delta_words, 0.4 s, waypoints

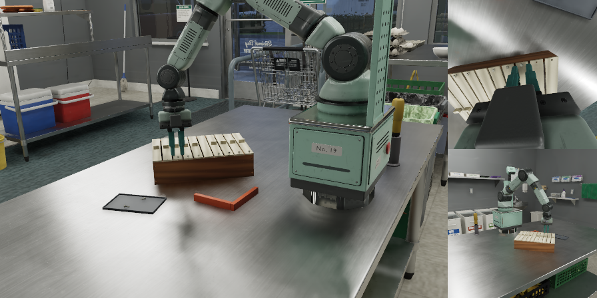R -153 416 1259, 3 99 -15, -99 1 -17, 17. Camera 513, -1 31 95, 100 3 0

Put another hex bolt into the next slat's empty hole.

R left 16 up 41 near 24 tipaway 11 ccw 16 tipleft 4 open 7
